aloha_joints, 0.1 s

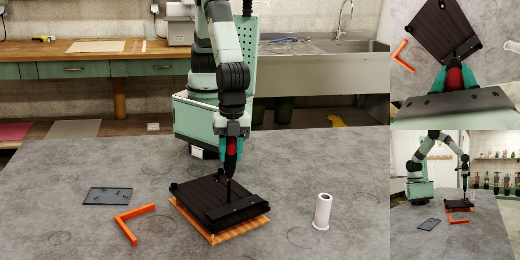R joints -37 37 11 98 -9 44 10, 360 331 225, 1 1 -100, -68 74 0, 34. Camera 1141 840 712, -71 -58 -40, -63 78 0
[-0.652, 0.649, 0.188, 1.713, -0.160, 0.769, 0.173, 0.36]

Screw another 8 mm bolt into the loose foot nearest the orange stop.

[-0.636, 0.656, 0.192, 1.647, -0.156, 0.826, 0.150, 0.00]
